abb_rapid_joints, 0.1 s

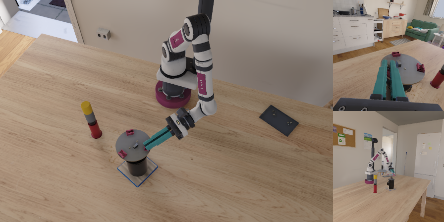R joints -42 30 130 -119 88 -47, 407 50 223, 74 -62 -25, -64 -77 0, 6. Camera 844 283 1118, -54 -20 -82, -34 94 -1
MoveAbsJ [-41.7,30.0,129.5,-118.6,87.6,-46.6], vmax, fine, tool0;
g_MoveTo 6.1;

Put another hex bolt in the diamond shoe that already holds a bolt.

MoveAbsJ [-41.9,30.8,129.4,-118.9,88.3,-46.4], vmax, fine, tool0;
g_MoveTo 0.1;
